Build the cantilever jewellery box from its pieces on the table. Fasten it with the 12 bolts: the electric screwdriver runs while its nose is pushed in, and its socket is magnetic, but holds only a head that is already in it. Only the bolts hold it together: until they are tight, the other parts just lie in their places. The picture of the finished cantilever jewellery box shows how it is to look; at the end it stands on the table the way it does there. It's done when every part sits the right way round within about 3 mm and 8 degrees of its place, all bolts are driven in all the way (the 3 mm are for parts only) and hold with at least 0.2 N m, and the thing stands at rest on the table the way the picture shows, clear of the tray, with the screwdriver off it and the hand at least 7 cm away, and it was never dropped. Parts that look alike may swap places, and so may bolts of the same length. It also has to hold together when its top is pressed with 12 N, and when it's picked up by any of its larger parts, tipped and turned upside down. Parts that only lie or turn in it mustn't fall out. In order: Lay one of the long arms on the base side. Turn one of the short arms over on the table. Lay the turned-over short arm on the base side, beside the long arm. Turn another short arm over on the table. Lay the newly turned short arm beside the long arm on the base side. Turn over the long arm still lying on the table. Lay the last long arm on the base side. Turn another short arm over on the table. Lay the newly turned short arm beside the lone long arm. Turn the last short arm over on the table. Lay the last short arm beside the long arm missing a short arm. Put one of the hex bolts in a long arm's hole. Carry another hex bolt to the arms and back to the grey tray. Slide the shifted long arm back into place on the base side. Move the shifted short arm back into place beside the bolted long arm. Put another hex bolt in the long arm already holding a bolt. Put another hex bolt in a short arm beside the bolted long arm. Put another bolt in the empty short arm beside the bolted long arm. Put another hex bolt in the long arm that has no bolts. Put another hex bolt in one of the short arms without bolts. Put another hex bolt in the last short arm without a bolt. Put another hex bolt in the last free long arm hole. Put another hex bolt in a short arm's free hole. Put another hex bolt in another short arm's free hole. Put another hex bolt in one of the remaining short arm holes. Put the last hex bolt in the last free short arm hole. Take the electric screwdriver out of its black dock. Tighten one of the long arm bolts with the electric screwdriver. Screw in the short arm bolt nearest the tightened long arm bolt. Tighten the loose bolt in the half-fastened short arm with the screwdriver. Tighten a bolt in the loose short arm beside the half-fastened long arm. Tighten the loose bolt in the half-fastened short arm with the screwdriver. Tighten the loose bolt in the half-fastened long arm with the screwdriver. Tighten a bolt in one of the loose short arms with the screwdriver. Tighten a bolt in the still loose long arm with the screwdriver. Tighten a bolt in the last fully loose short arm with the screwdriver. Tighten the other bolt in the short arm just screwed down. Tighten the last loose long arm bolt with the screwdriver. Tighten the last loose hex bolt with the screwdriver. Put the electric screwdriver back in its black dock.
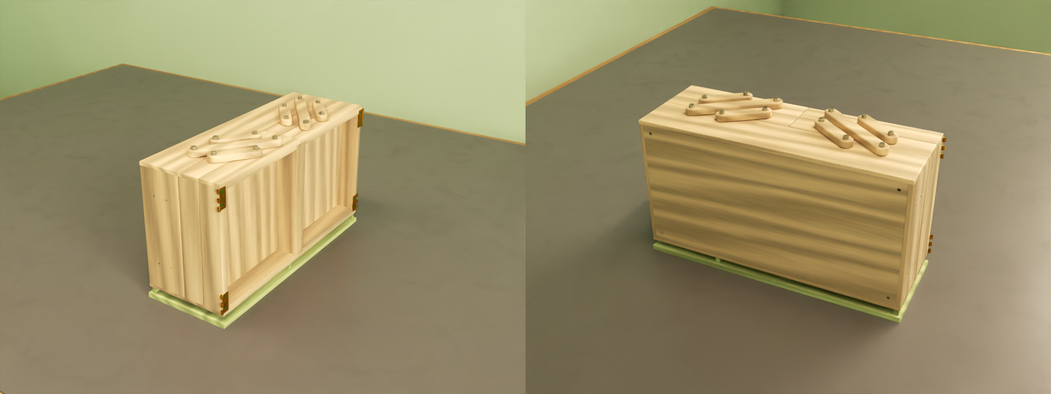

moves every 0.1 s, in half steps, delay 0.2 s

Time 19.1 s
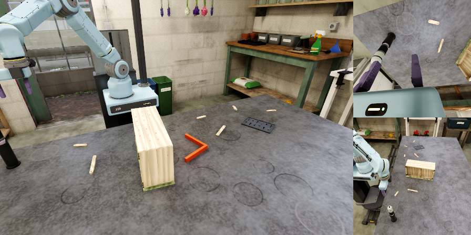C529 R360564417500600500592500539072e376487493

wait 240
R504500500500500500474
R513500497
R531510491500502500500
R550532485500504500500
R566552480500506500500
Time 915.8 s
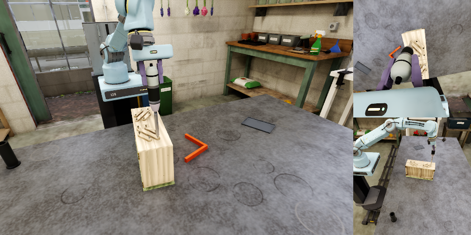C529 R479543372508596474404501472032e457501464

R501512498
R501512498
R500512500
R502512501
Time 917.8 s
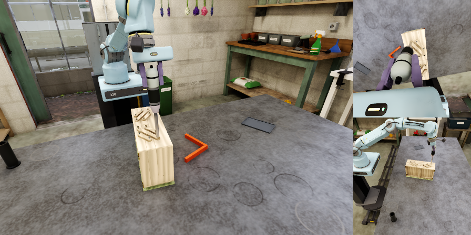C529 R479545372508596475404501471032e457501464

hold
hold
hold
hold
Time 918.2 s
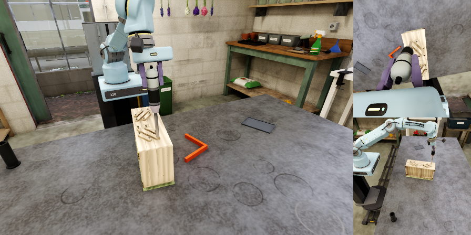C529 R479545372508596475404501471032e457501464

hold
hold
hold
hold
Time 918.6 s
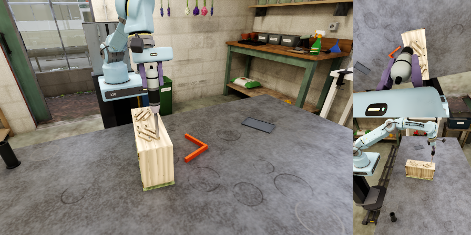C529 R479545372508596475404501471032e457501464

hold
hold
R502514501
hold
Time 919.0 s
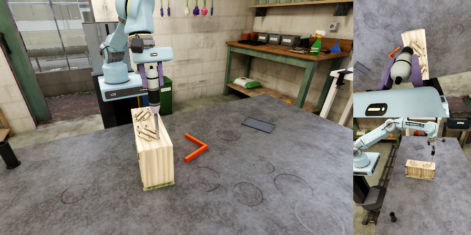C529 R479545372508596475404501471032e457502464

R503516499
hold
R501514498
hold
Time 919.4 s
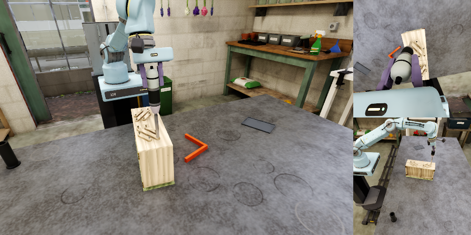C529 R479545372508596474404500472032e458501464

hold
R500516500
hold
hold
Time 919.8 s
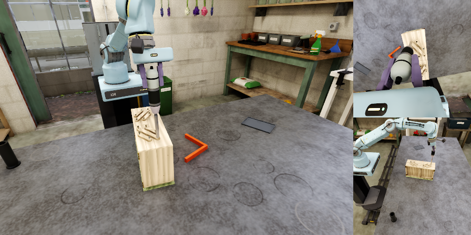C529 R479545372508596474404501471032e457501464

R501514498
hold
R501516498
hold
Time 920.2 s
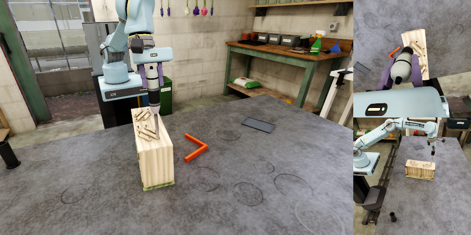C529 R479545372508596474404501471032e457501464

hold
hold
hold
hold
